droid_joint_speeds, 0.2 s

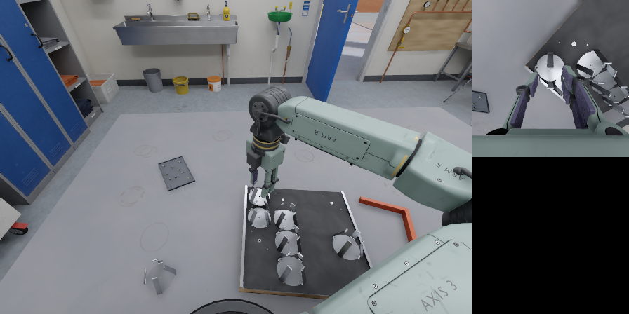R joints 75 106 -81 120 -72 90 97, 623 -92 101, 0 0 -100, -78 -62 0, 42. Torso joints 577. Base. Camera 239 -4 553, 74 -3 -67, -4 -100 0

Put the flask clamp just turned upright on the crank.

[-0.04, -0.02, -0.07, -0.03, -0.02, -0.01, 0.01, 0.70, 0.000, 0.000, 0.000, 0.00]
